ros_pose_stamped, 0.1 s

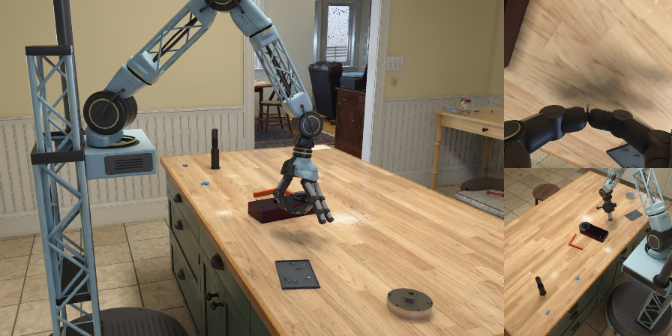R 573 -261 836, -19 -12 -97, 60 -80 -2, 0, tips 0 -13 158, 30 112 167, 0 10 160, -30 113 166. Camera -14 -1526 1362, 32 91 -26, 94 -33 0
pose: {position: {x: 0.5733, y: -0.2606, z: 0.8363}, orientation: {x: 0.942, y: 0.316, z: -0.110, w: 0.026}}
gripper: {position: 0.0000}
thumb: {thumb_x: 0.0000, thumb_y: -0.0129, thumb_z: 0.1578}
index: {index_x: 0.0303, index_y: 0.1122, index_z: 0.1673}
middle: {middle_x: 0.0000, middle_y: 0.0098, middle_z: 0.1604}
ring: {ring_x: -0.0303, ring_y: 0.1126, ring_z: 0.1663}

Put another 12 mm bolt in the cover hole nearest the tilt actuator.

pose: {position: {x: 0.5930, y: -0.2187, z: 0.8424}, orientation: {x: 0.960, y: 0.240, z: -0.144, w: 0.030}}
thumb: {thumb_x: 0.0000, thumb_y: -0.0116, thumb_z: 0.1569}
index: {index_x: 0.0303, index_y: 0.1176, index_z: 0.1623}
middle: {middle_x: 0.0000, middle_y: 0.0075, middle_z: 0.1590}
ring: {ring_x: -0.0303, ring_y: 0.1131, ring_z: 0.1659}
